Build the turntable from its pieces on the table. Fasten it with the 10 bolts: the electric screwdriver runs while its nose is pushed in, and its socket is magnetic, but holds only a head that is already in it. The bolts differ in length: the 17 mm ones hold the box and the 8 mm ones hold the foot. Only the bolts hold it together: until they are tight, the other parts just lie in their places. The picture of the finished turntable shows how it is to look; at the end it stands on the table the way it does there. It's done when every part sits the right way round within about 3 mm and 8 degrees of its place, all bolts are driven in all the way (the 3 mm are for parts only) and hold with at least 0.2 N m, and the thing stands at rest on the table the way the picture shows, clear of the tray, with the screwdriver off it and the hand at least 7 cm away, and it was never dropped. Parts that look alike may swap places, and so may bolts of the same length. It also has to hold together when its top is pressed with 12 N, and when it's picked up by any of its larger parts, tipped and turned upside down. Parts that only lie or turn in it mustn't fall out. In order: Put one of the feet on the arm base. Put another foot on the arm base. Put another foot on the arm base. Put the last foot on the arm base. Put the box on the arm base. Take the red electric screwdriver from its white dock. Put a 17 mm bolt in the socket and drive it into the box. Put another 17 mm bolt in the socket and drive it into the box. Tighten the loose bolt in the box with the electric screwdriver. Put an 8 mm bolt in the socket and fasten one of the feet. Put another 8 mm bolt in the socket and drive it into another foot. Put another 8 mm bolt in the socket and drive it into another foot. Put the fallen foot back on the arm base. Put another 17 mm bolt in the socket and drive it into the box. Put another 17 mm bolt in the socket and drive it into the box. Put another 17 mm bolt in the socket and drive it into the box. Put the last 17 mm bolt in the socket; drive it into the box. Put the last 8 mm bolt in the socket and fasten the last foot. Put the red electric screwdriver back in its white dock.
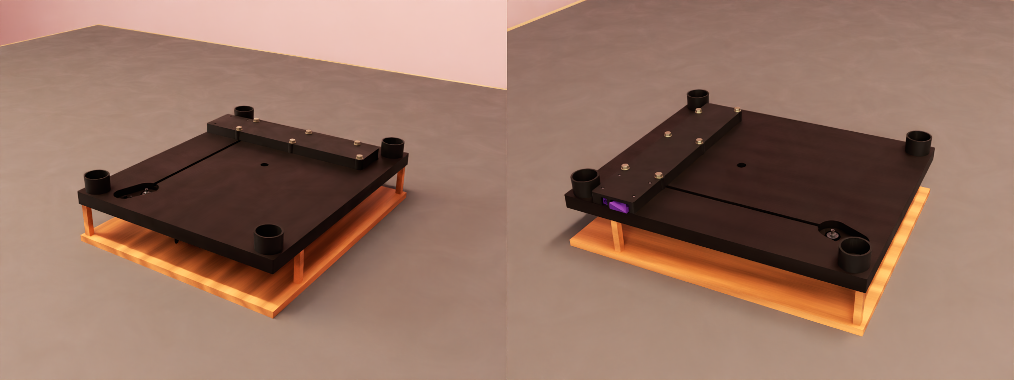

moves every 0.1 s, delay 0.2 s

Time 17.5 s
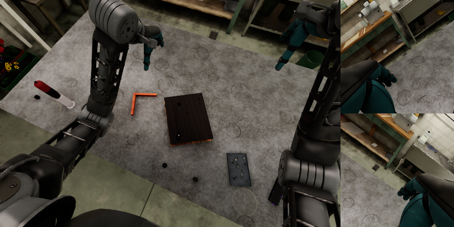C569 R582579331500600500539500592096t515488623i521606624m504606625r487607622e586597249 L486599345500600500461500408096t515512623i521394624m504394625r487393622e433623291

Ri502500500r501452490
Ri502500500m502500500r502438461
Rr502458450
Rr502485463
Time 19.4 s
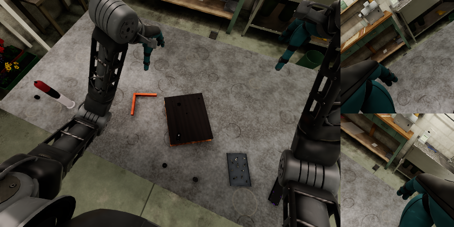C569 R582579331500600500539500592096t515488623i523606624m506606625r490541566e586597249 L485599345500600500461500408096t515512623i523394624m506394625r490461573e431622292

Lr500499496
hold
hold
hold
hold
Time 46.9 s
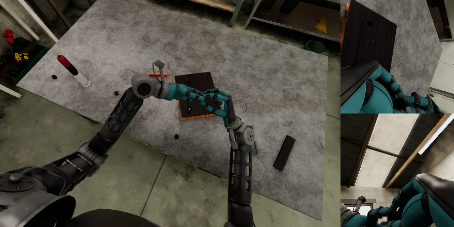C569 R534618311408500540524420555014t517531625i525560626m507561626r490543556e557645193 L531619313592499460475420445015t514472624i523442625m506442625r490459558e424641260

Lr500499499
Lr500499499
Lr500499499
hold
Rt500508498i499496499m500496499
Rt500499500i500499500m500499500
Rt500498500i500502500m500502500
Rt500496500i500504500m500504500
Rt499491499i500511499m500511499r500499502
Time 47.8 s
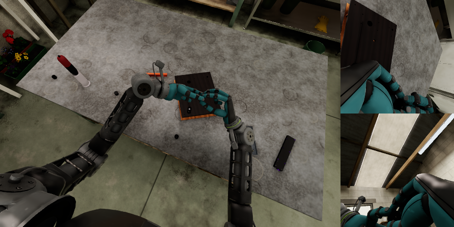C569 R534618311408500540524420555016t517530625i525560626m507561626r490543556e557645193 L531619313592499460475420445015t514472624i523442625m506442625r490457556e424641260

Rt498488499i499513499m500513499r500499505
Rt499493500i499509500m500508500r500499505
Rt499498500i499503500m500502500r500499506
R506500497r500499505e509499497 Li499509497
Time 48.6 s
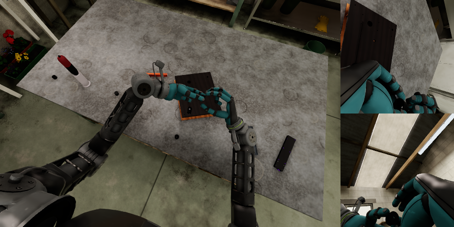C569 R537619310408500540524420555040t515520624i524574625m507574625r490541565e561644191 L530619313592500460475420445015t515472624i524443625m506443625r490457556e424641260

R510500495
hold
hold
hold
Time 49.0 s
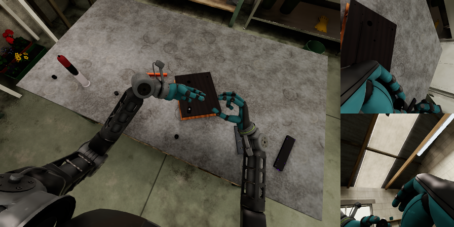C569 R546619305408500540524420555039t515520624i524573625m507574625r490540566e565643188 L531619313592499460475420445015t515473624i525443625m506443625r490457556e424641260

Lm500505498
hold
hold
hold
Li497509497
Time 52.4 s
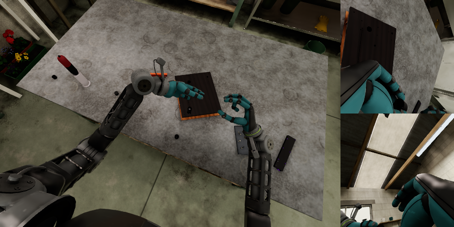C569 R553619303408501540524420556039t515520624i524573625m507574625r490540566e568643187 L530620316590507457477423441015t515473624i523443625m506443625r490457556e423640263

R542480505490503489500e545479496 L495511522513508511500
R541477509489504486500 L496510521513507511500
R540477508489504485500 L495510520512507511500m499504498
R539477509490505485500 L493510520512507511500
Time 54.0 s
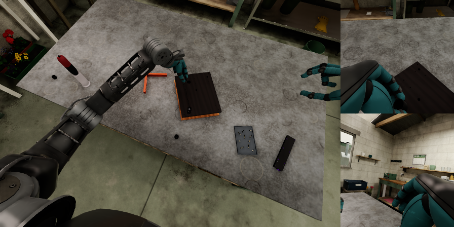C569 R609594311442571541491445583039t515520624i524573625m507574625r490540566e616603191 L518641352538585464477471407015t515473624i523443625m506443625r490457556e423619294

L495512518513507510500
L495512518513507510500
L495513519513507511500
L495513520513507511500
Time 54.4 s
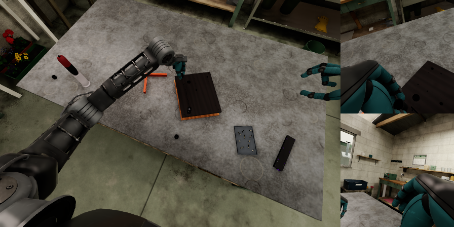C569 R608594311443571541491445583039t515520624i524573625m507574625r490540566e616603191 L515647361520596479470485406015t514473624i523443625m506443625r490457556e425616297

L496515519512507510500
L496521515510506508500
L497525510507504505500
L498523505
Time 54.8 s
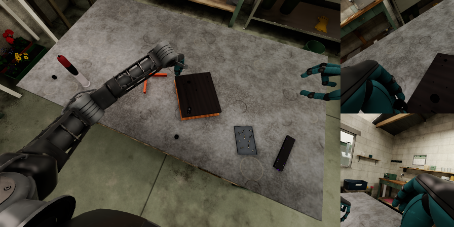C569 R608594311443571541491445583039t515520624i524573625m507574625r490540566e616603191 L513653370504600495462497408015t514473624i523443625m506443625r490457556e426614298

L500516502501500501500
L501508500
hold
hold
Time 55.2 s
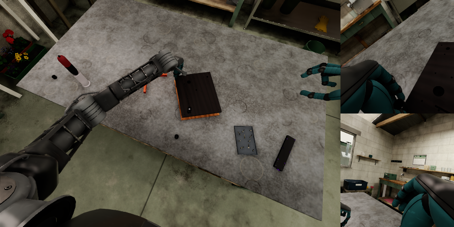C569 R608594311443571541491445583039t515520624i524573625m507574625r490540566e616603191 L512662372500600499460499409015t514473624i523443625m506443625r490457556e427615297

L499500500
hold
L500500500
hold
hold
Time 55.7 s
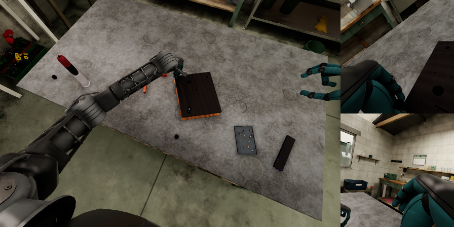C569 R608594311443571541491445583039t515520624i524573625m507574625r490540566e616603191 L512662372500600500460500408015t514473624i523443625m506443625r490457556e427616297

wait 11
Lt501487497
hold
hold
Lt502487497i499509497
hold
hold
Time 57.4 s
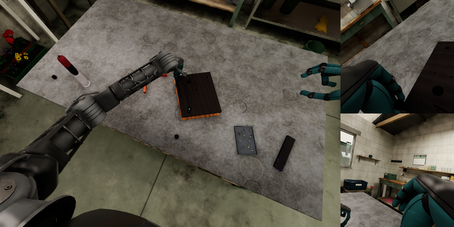C569 R608594311443571541491445583039t515520624i524573625m507574625r490540566e616603191 L512662372500600500460500408015t514473624i523443625m506443625r490457556e428616297

hold
L500501500
L500502500
L500504500
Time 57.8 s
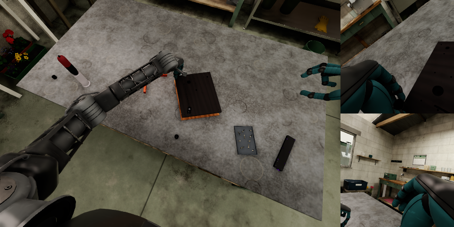C569 R608594311443571541491445583039t515520624i524573625m507574625r490540566e616603191 L512662372500600500460500408015t514473624i524444625m506443625r490457556e428616297

L500505500t503487497
L500505499
L499505499
L499505500
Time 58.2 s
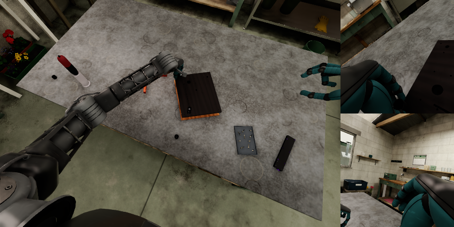C569 R608594311443571541491445583039t515520624i524573625m507574625r490540566e616603191 L512664372500600499460500408015t514473624i524444625m506443625r490457556e428616297

L500504501
L501502501
L501501500i498509496
L500501500
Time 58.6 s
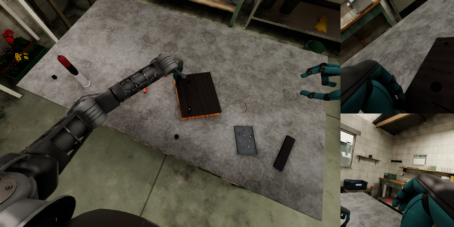C569 R608594311443571541491445583039t515520624i524573625m507574625r490540566e616603191 L512666372500600499460500408015t515473624i524444625m506443625r490457556e428617296

L500502500
L500502500
L500500500
hold
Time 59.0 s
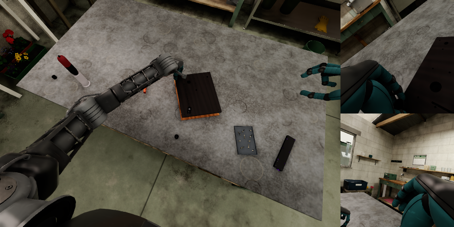C569 R608594311443571541491445583039t515520624i524573625m507574625r490540566e616603191 L512666372500600500460500408015t514473625i524444625m506443625r490457556e428617296

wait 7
Lt502488497i498508497m500503498
Lt501494499i499504499m500501499
Lt500501500i500499500m500499500
L499500499t500503500i500498500m500498500
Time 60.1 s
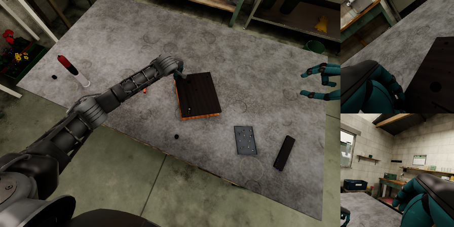C569 R608594311443571541491445583039t515520624i524573625m507574625r490540566e616603191 L512666372500600499460500408015t515473624i524444625m506443625r490457556e428617296

Lt500505500i500496500m500496500
L500500500t500508500i500489500m500487500r500501503
Lt501506500i500489500m500489500r500502506
Lt501502500r500503507
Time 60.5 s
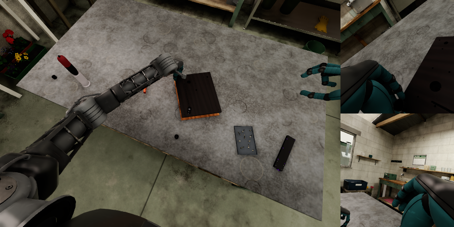C569 R608594311443571541491445583039t515520624i524573625m507574625r490540566e616603191 L512666372500600500460500408021t514476625i524441625m506441625r490457556e428617296

Lt501496500r500501506
L500493500m501500500r500500504
L500483499r500500503
L500483500i499500500
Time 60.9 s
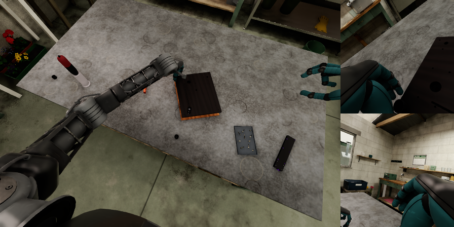C569 R608594311443571541491445583039t515520624i524573625m507574625r490540566e616603191 L512666372500600499460500408035t515480625i524430625m506430625r490460563e428617296

L500492500
hold
hold
hold
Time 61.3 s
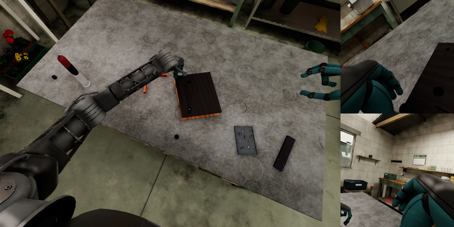C569 R608594311443571541491445583039t515520624i524573625m507574625r490540566e616603191 L512661372500600500460500408032t516477625i524430625m507430625r490460566e427616297

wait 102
L500499500
L501490500
L502478500
L501464500
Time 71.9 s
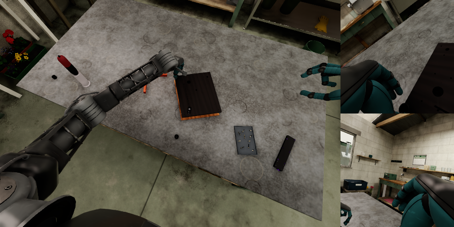C569 R608594311443571541491445583039t515520624i524573625m507574625r490540566e616603191 L512660372500600499460499408032t516477625i523430625m507430625r490460566e427616297

L499456500
L498459501500501500500
L499468501
L500481500
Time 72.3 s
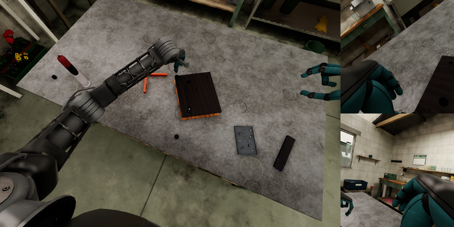C569 R608594311443571541491445583039t515520624i524573625m507574625r490540566e616603191 L512645372500600500460500409032t516477625i523430625m507430625r490460566e427612300

hold
hold
hold
hold
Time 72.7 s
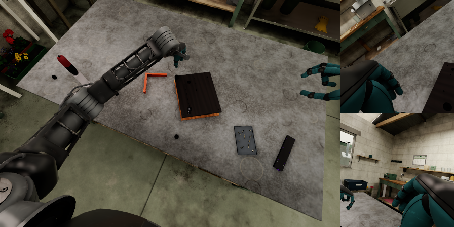C569 R608594311443571541491445583039t515520624i524573625m507574625r490540566e616603191 L512638372500600500459500409032t516477625i523430625m507430625r490460566e427610302

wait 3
B494500500
B480500500
B465500501
B458500501
B462500501
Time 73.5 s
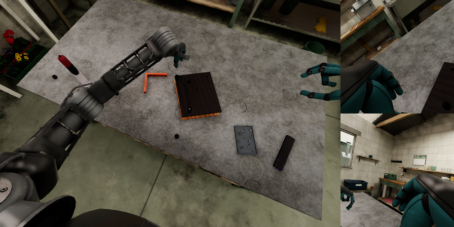C569 R609591310442571540489444582039t515520624i524573625m507574625r490540566e618600188 L512635370500600500460500408032t516477625i523430625m507430625r490460566e428607297

B477500501
hold
hold
hold
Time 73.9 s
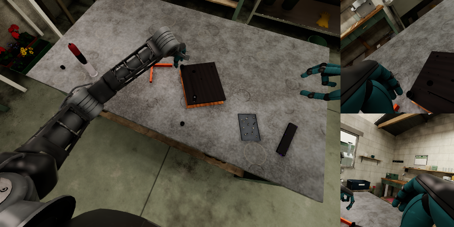C569 R609597311442571540491445583039t515520624i524573625m507574625r490540566e618605191 L512641371500600499459499409032t516477625i523430625m507430625r490460566e428612302

hold
hold
hold
hold
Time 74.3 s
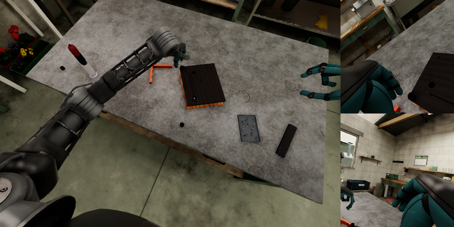C568 R607596312442571540490445583039t515520624i524573625m507574625r490540566e616605192 L510640372500600500460500408032t516477625i523430625m507430625r490460566e425612300

hold
hold
hold
hold
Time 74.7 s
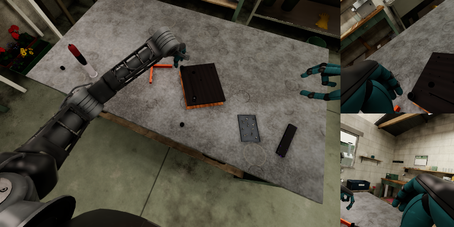C569 R607596312442571540490445583039t515520624i524573625m507574625r490540566e616605192 L510640372500600500460500408032t516477625i523430625m507430625r490460566e425612300

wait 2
R498501500 L499499500500501499500
R491507499498501498500 L496494499501503497500
R482514498497503496500 L492488497502505494500
R472522496495504495500 L487481495503508491500
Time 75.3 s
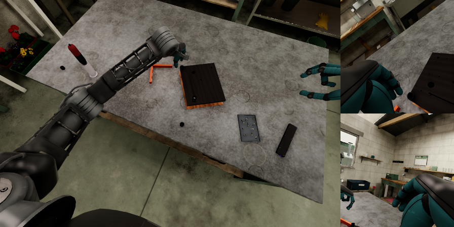C569 R609597312443571541490445583039t515520624i524573625m507574625r490540566e618606191 L513640372501600500458500409032t516477625i523430625m507430625r490460566e428612302

R465528495494505494500 L484477494504510489500
R462531494494505493500 L482474496504511488500
R462531494494505493500 L482474497504512487500
R463530495494505493500 L482474496503512487500
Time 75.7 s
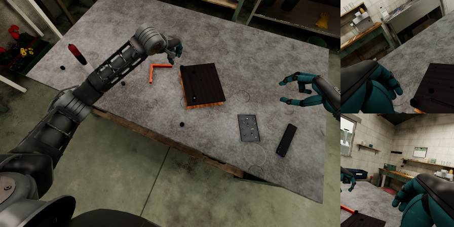C569 R597608310452579538492452588039t515520624i524573625m507574625r490540566e619605185 L508632371515599504448511415032t516477625i523430625m507430625r490460566e417613299

R462530496493505493500i500501500 L482474496502511487500
R462530497493505493500 L482476497502511487500
R461530499493505493500 L482477498502511487500
R461531498493505494500 L481477498501511487500
